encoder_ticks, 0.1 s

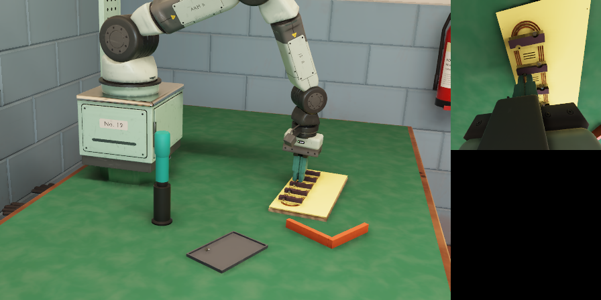R joints 10 59 21 104 -33 24 -50, 454 37 34, -4 8 -100, 99 -13 -5, 5. Camera 577 -1385 552, -21 93 -31, 97 24 4
2161,2720,2285,3236,1669,2326,1482,5

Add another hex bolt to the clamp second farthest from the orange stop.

2174,2717,2288,3252,1664,2294,1477,7
